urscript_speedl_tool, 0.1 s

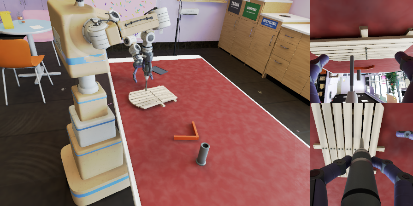R -17 585 1221, 2 100 0, -51 1 86, 26, tips 0 -21 145, 0 21 146. L -37 685 1323, 34 70 -63, 88 0 47, 109, tips 0 63 146, 0 -62 146. Base. Camera 758, 3 56 83, 100 -6 0

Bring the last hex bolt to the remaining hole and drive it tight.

speedl(in_tool([0.001, -0.001, 0.033, 0.00, 0.00, 0.00]), a=5) # right
rq_move(233) # right
set_thumb([0.000, 0.000, 0.000]) # right
set_index([0.000, 0.000, 0.000]) # right
speedl(in_tool([0.000, 0.000, 0.000, 0.00, 0.00, 0.00]), a=5) # left
rq_move(33) # left
set_thumb([0.000, 0.000, 0.000]) # left
set_index([0.000, 0.000, 0.000]) # left
set_base([0.000, 0.000, 0.00])
